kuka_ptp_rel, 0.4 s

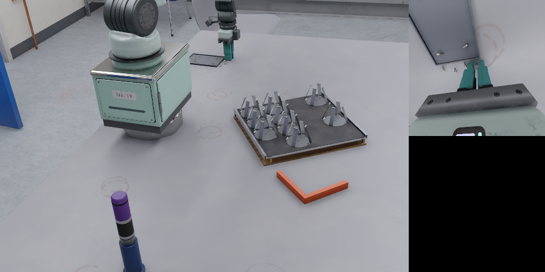R joints -78 71 8 70 -12 40 93, 75 555 13, 0 0 -100, 5 100 0, 11. Camera 714 -1230 812, -34 78 -52, 93 36 -7

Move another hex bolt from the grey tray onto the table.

PTP_REL {A1 0.54, A2 -2.52, A3 1.03, A4 2.33, A5 -1.22, A6 0.43, A7 -3.53}
GRIP(24.1)
